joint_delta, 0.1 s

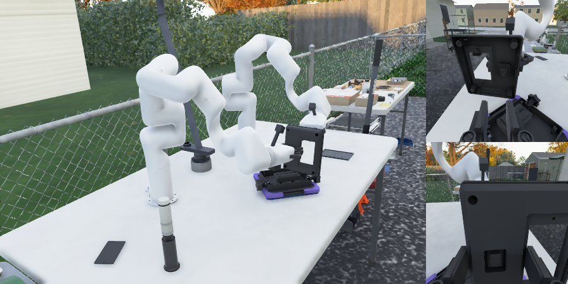R joints -35 19 46 135 94 64 -149, 490 -47 196, 12 98 -12, 99 -13 -1, 70. L joints 60 19 -66 137 97 93 -144, 488 120 204, 13 -97 -19, -99 -13 1, 24. Camera 1039 -1213 677, -59 74 -32, 80 60 -7

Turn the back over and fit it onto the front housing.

R522437516508522429546490 L681305360544397228563498
